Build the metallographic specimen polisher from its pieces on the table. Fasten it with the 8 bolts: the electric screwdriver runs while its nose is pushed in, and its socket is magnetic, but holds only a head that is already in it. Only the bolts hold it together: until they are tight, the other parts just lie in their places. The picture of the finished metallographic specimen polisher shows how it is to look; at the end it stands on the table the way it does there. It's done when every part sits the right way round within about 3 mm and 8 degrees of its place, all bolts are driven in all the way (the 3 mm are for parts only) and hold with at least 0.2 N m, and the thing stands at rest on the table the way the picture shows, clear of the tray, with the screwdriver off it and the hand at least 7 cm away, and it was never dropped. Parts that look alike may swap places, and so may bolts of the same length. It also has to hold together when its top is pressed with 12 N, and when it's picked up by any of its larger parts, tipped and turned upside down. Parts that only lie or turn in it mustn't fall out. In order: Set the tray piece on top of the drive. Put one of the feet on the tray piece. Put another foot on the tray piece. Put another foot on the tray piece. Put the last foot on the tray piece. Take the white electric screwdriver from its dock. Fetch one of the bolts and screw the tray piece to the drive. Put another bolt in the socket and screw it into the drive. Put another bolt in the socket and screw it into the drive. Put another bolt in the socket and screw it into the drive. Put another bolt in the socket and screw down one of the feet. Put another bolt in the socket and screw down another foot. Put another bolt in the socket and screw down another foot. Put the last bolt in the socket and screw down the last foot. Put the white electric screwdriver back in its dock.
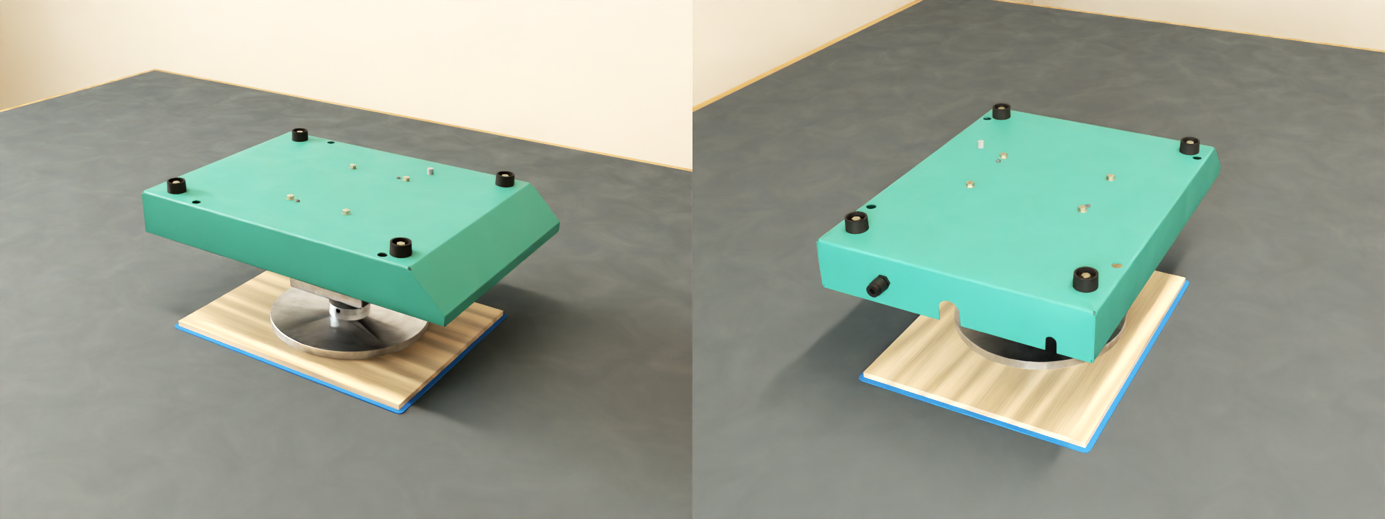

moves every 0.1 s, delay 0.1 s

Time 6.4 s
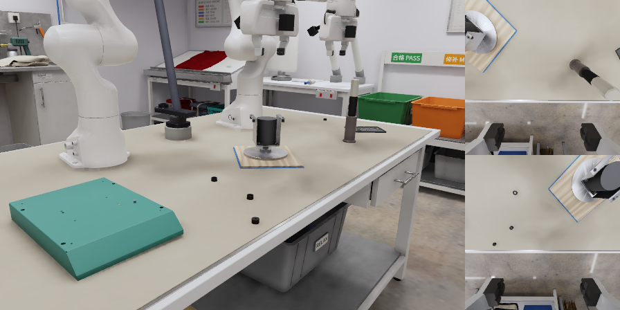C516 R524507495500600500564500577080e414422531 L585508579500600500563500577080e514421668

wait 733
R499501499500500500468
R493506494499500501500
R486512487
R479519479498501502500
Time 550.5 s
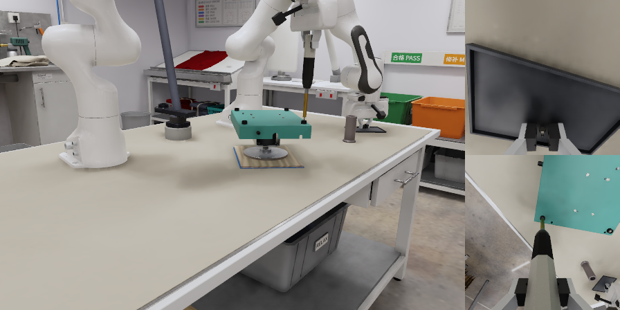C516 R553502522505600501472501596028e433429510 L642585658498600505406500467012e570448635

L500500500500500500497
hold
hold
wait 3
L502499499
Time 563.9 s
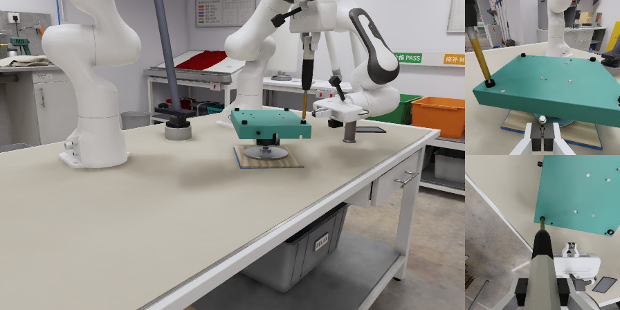C516 R553503522505600501472501596028e433429510 L565552550405514472472500596002e564453621

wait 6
R500500500
hold
R500501500
hold
hold
hold
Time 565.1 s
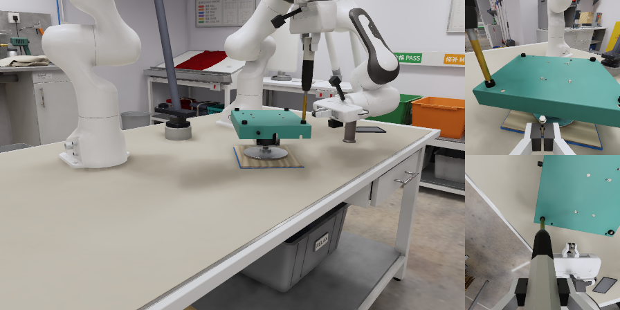C516 R553504522505600501472501596028e433429509 L565552550405514472472500596002e564453621

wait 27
R501500500
R501501500
R500501500
hold
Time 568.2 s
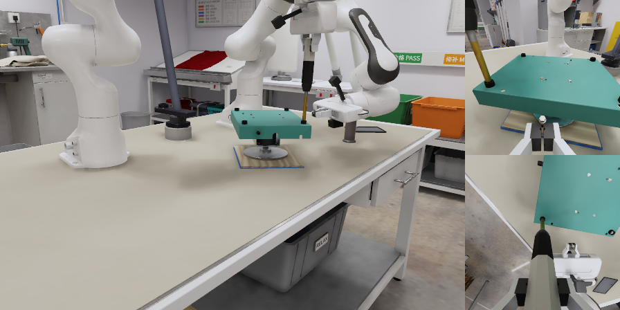C516 R553505522505600501472501596028e433429509 L565552550405514472472500596002e564453621

hold
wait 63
R499500500
hold
hold
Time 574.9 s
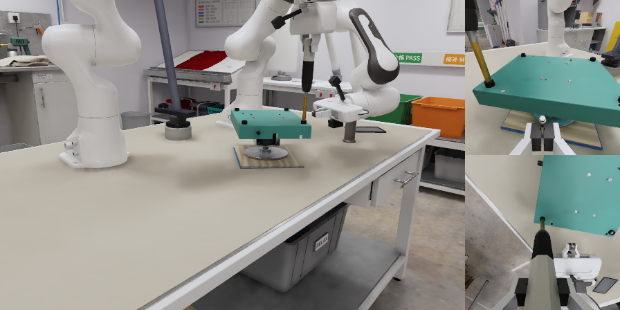C516 R553505522505600501472501596028e433429509 L565552550405514472472500596002e564453621

R500500500
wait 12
R499501500
hold
R499502500
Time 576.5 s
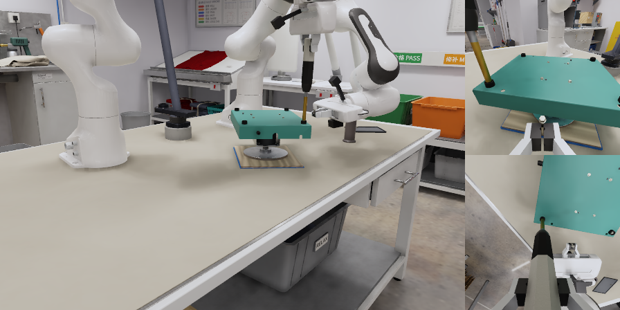C516 R553505522506600501472501596028e433429510 L565552550405514472472500596002e564453621

R500503499
R500504499
R499504500
R499504500
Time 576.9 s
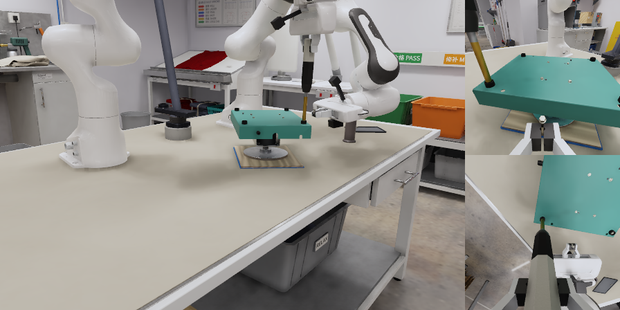C516 R553505522505600501472501596028e433429509 L565552550405514472472500596002e564453621

R500503500
hold
R499504500
hold
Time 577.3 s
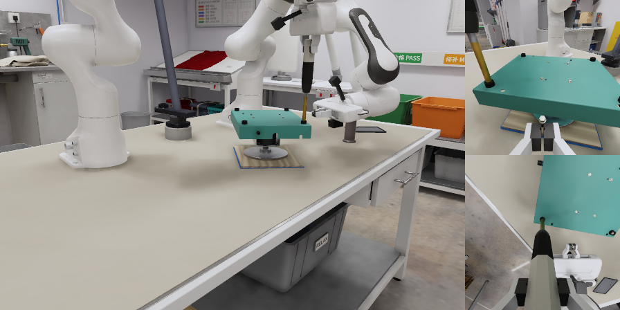C516 R553505522505600501472501596028e433429509 L565552550405514472472500596002e564453621

R498503500
hold
hold
R499504499
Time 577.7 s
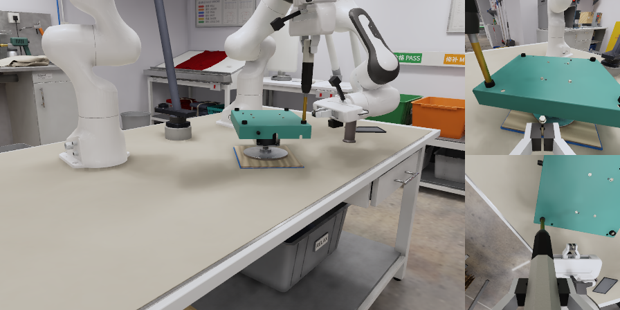C516 R552505522506600501472501596028e433429510 L565552550405514472472500596002e564453621

hold
hold
R500503500
hold
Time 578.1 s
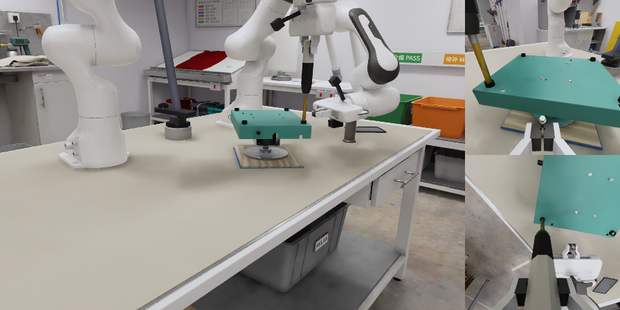C516 R552506522506600501472501596028e433429510 L565552550405514472472500596002e564453621

hold
hold
hold
hold
